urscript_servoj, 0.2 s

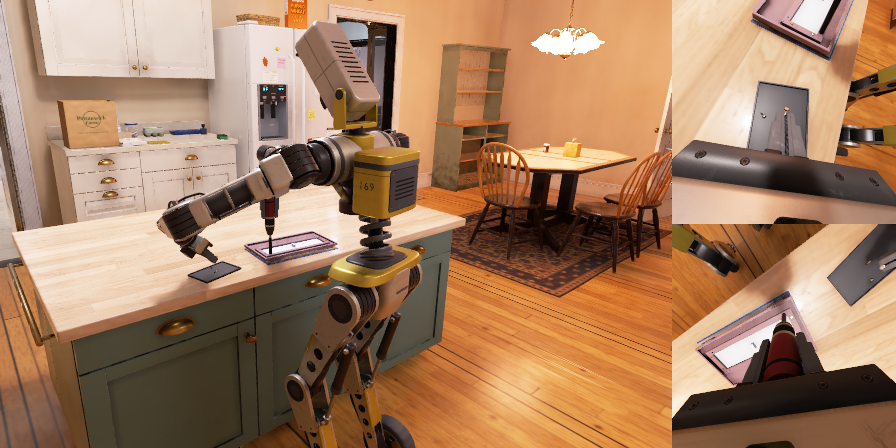R joints 82 19 -88 96 -98 91 -73, 421 -24 169, 0 0 -100, 50 87 0, 35. L joints 51 49 -71 77 -68 60 -81, 470 186 52, 0 -67 -74, -100 0 0, 2. Torso joints 423. Base. Camera -730 1027 620, 60 -74 -30, -77 -63 2
servoj([1.4316, 0.3273, -1.5301, 1.6678, -1.7038, 1.5832, -1.2813]) # right
rq_move(175) # right
servoj([0.8980, 0.8592, -1.2376, 1.3493, -1.1844, 1.0498, -1.4085]) # left
rq_move(251) # left
set_torso([0.423])
set_base([0.000, 0.000, 0.0000])

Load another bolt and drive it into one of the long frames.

servoj([1.4336, 0.3309, -1.5284, 1.6726, -1.7002, 1.5852, -1.2803]) # right
rq_move(255) # right
rq_move(254) # left
set_base([0.000, 0.000, -0.0003])
